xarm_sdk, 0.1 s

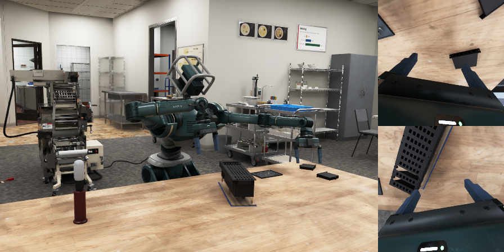R 444 -270 183, 25 0 -97, 0 -100 0, 110. L 656 301 79, 26 -23 -94, 67 74 1, 110. Base. Camera 1446 -1393 502, -70 70 -14, 70 71 2
right.set_servo_cartesian([444.4, -270.4, 183.1, 179.8, -14.6, 0.2])
right.set_gripper_position(850)
left.set_servo_cartesian([655.8, 301.4, 78.9, 179.4, 20.4, 137.6])
left.set_gripper_position(849)
base.move(0.0, 0.0, 0.0)

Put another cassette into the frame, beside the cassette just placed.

right.set_servo_cartesian([444.5, -270.5, 182.8, 179.7, -14.5, 0.2])
left.set_servo_cartesian([671.7, 333.3, 66.4, 179.5, 25.1, 156.5])
left.set_gripper_position(850)
base.move(0.0, -0.1, 0.0)
